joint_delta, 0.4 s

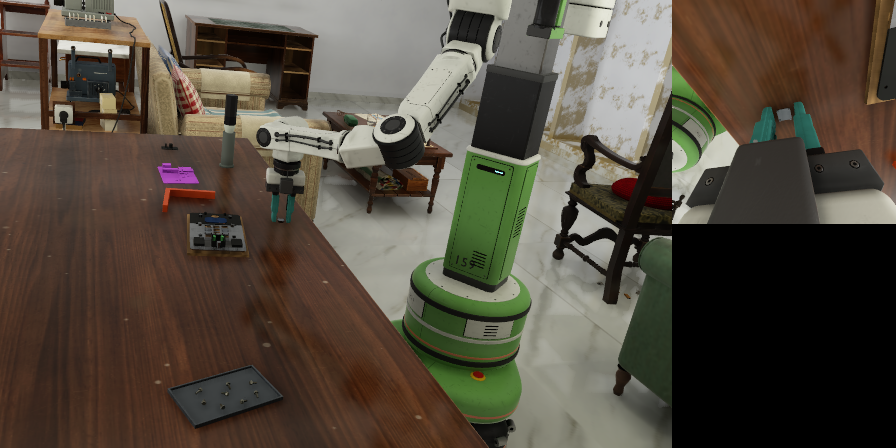R joints -8 55 102 93 -54 -83 -135, 588 -317 16, 0 0 -100, 69 -73 0, 27. Torso joints 485. Base. Camera 1862 640 629, -79 -49 -36, -56 82 13

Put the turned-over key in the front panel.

R500501499502499498499473 B500500500
